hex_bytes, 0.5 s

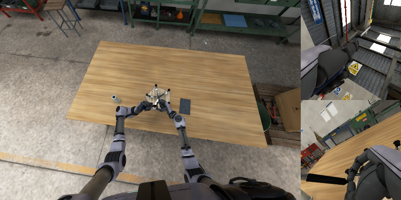R 45 770 251, -92 35 16, 17 0 98, 0, tips 15 40 108, 21 51 110, 5 45 64, -12 43 57, -28 40 52. L 6 590 151, 78 -34 -53, -23 63 -74, 0, tips 66 -94 79, 21 -43 75, 5 -41 74, -11 -38 72, -28 -44 73. Base. Camera 890, 0 93 36, 100 0 0

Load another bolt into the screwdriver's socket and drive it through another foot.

7C281B7DD800800800FFF8008008007F37FC7F6800800800800800800800800800800800800800800800FFF800800800800800800800800800800800800800800800800800800
